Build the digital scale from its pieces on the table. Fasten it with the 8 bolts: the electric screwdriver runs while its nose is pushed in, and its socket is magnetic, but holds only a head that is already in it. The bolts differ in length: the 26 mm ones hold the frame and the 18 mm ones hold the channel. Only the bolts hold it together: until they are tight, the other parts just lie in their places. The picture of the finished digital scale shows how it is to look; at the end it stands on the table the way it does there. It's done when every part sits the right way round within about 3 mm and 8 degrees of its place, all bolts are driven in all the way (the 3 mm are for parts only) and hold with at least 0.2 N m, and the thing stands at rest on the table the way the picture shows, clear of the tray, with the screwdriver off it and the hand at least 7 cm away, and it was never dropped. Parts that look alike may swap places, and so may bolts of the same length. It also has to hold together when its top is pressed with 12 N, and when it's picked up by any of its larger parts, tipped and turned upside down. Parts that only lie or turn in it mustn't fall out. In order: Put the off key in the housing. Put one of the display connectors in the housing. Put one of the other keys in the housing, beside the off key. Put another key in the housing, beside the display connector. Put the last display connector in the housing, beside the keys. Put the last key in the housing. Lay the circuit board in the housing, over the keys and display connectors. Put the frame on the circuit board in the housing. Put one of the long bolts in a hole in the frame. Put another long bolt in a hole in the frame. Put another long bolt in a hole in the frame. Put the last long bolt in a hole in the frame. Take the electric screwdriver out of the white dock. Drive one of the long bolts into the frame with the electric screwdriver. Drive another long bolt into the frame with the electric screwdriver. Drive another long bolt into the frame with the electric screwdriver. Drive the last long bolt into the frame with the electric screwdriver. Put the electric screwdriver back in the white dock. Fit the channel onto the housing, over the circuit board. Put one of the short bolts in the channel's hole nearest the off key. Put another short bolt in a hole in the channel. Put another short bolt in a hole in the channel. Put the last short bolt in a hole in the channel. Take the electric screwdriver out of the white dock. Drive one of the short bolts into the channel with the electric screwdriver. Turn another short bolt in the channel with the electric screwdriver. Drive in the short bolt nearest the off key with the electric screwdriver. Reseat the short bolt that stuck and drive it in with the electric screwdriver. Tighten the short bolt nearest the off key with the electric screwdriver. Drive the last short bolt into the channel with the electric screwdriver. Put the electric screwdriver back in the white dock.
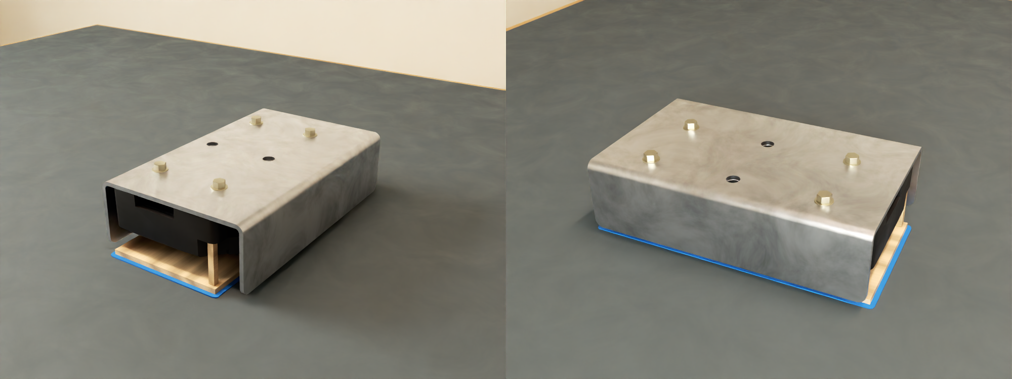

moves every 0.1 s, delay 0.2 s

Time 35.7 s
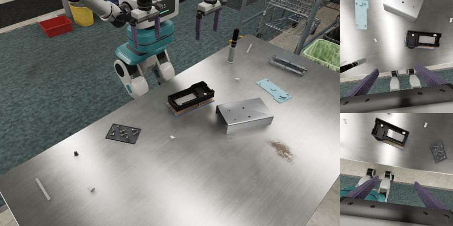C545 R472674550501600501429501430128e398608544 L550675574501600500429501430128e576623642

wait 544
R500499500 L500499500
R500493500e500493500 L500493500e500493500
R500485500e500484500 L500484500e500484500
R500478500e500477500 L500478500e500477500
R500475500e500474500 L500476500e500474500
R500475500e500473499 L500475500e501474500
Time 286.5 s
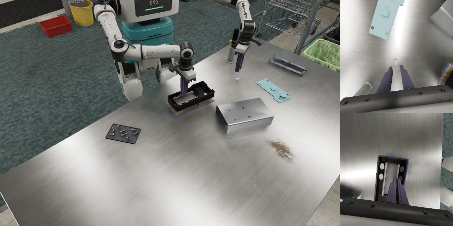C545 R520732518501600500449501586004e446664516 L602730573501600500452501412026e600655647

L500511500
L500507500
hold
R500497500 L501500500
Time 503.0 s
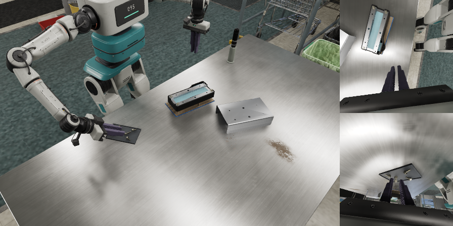C545 R448738458564565540447501585022e358645464 L535697568501600499415501552010e545654639

R509510506500502500500
R506506503
R503503502500500500485
hold
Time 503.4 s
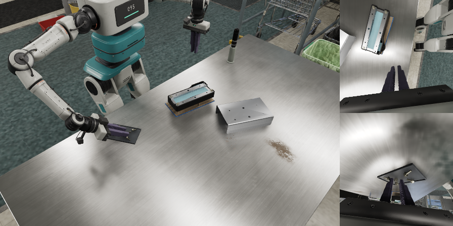C545 R452742460566565537451501587022e359648464 L535697568501600499415501552010e545654639

hold
hold
hold
hold
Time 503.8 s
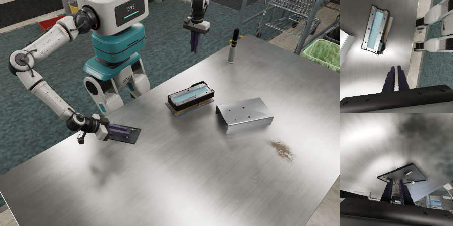C545 R452743461566565537451501587014e359648464 L535697568501600499415501552010e545654639

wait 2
R500498500
R500492500
R500486500
R500483500
R500484500
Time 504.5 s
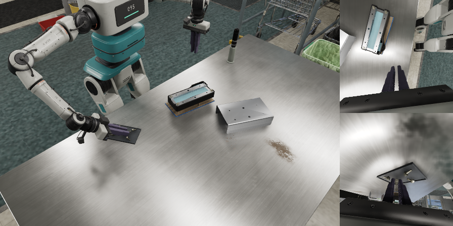C545 R452740461566565537451501587014e359646464 L535697568501600499415501552010e545654639

R500491500
hold
R501500500
hold
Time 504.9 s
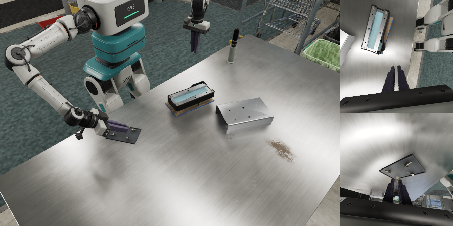C545 R452735461566565537451501587014e358643464 L535697568501600499415501552010e545654639

hold
hold
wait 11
R502499501498499500500 L501501501500498500511
R506497505496497499500 L505502503500493500500e500492506
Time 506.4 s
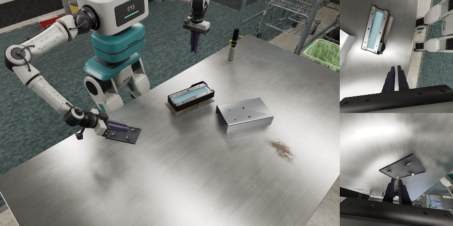C545 R452735461566565537451501587014e358643464 L535697568501600499415501552010e545654639

R512494510492494497500 L510503507500486500522e500485513
R519491516487490495500 L515504511500478500500e499485518
R526488522483487495500 L520507515500470500533
R533486527480484494500 L525509517500463500500
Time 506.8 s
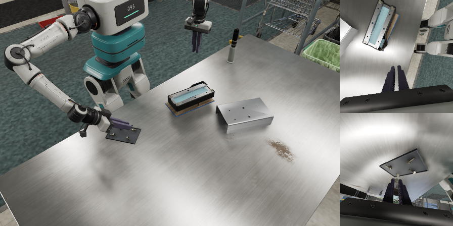C545 R457733465566567535443514581014e358643464 L539698571501600500406501533027e545649644

R537485530478481493500 L527509519500460500511
R538484530478480493500 L527509519500459500500
R537484530478480493500 L527509519500458500511
R537484530477480494500 L527510520500458500500e494498518
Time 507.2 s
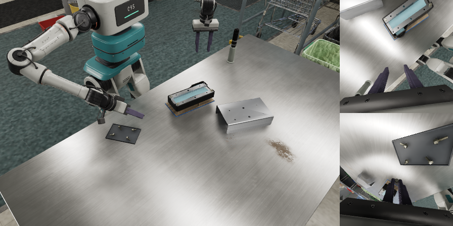C545 R473726478564571530427543554014e362648463 L550702580501600500403501474054e542650653

R538484530477480494500 L528510520500459500509
R538484529478480494500 L528510520500459500500
R538485529478480495500 L528510520500458499500
R538488529478479496500e553524495 L528510520500458499500
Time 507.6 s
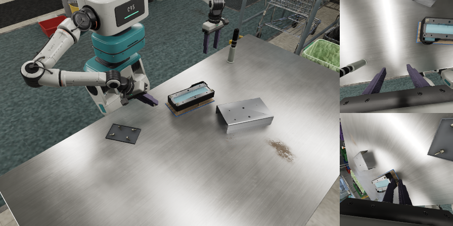C545 R490719491562574525422561511014e375661459 L563707589500600500439500421074e540649659

R538492529478479496500 L527510520500459500500
R539495531478479496500 L528510520500459500500
R539497532478478497500 L528510520500458500505
R539498532479478498500 L528508521500458500500
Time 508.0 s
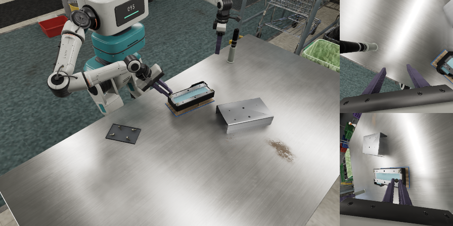C545 R507715505560578519430562465014e400671459 L575711598500600501499501400074e538650663

R540499532480478498500 L526507520500461499500
R540501533480477498500 L522507517500466499500
R539502532479477499500 L517506514500473500505e500498500
R539501531480477499500 L512505509500482500497
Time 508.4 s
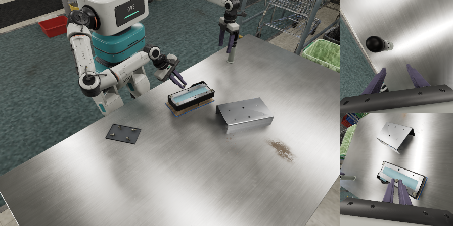C545 R525715519556582513451546426014e428671465 L586715607500600500555501417079e537651664

R538501530481478500500 L507503505500490499500
R535503529482479500500 L503501502500496499500
R530506525485481500500
R523511518489486500500
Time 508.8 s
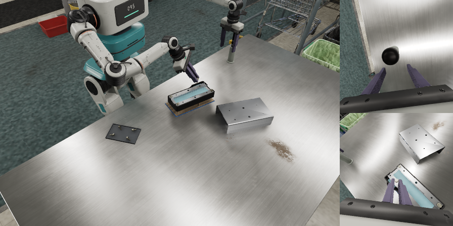C545 R541716533553585507481519404014e451664478 L589716609500600500570500429076e537650664

R515515511493491500500
R507516505497495500500
R502514502
R500509500500500499500
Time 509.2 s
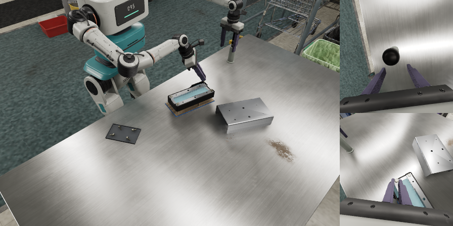C545 R549721538551586504496507400014e458663486 L589716609500600500570500429076e537650664

R499505500
hold
R500501500
hold
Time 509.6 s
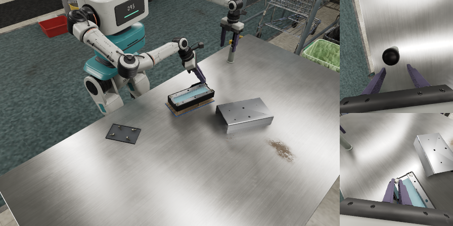C545 R549724538552585504497507400014e458664486 L589716609500600500570500428076e537650664

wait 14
R501501499
R501503499501500500500
R500504500
R500503500
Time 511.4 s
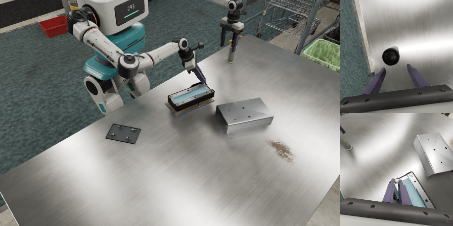C545 R549725538552585504497507400014e458665486 L589716609500600500570500428076e537650664

R500502500
R500502500
hold
hold
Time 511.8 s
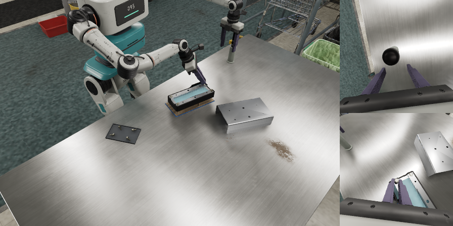C545 R549726538552585505497508400014e458665486 L589716609500600500570500428076e537650664

hold
hold
Re503491498
hold
hold
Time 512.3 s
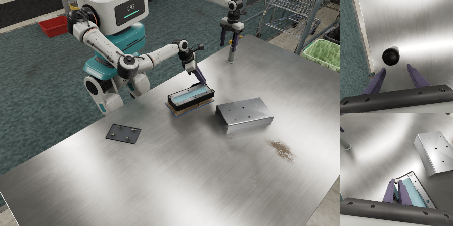C545 R549726538552585505496508400014e458664485 L589716609500600500570500428076e537651664

hold
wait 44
R500502500
R500503500500500500514
R500503500500500500509
